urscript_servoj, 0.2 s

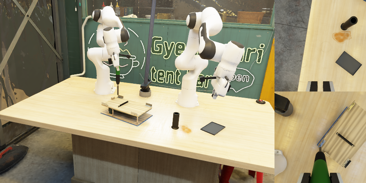R joints 23 -43 15 163 28 59 -91, 290 -135 293, -9 23 -97, 93 36 0, 30. L joints -32 7 12 116 15 60 -108, 602 526 290, 4 -24 -97, -99 -17 0, 8. Camera 1814 463 717, -90 -27 -34, -29 96 3
servoj([0.4061, -0.7512, 0.2586, 2.8432, 0.4847, 1.0330, -1.5937]) # right
rq_move(158) # right
servoj([-0.5648, 0.1279, 0.2065, 2.0207, 0.2542, 1.0553, -1.8908]) # left
rq_move(228) # left

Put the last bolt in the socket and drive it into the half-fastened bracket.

servoj([0.4110, -0.7458, 0.2618, 2.8561, 0.4911, 1.0136, -1.5969]) # right
rq_move(255) # right
rq_move(226) # left
